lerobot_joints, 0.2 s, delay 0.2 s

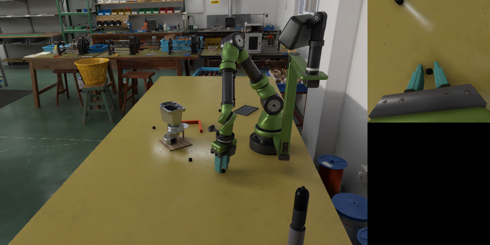R joints -6 32 54 130 -64 49 -56, 204 233 22, 8 -7 -99, -64 -77 0, 28. Camera 173 1244 648, 16 -91 -39, -99 -16 -4
{"j1.pos": -5.8, "j2.pos": 31.7, "j3.pos": 53.8, "j4.pos": 130.5, "j5.pos": -63.6, "j6.pos": 49.1, "j7.pos": -55.7, "grip.pos": 30}

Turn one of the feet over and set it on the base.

{"j1.pos": 7.4, "j2.pos": 36.1, "j3.pos": 59.8, "j4.pos": 130.4, "j5.pos": -55.6, "j6.pos": 44.2, "j7.pos": -67.7, "grip.pos": 30}
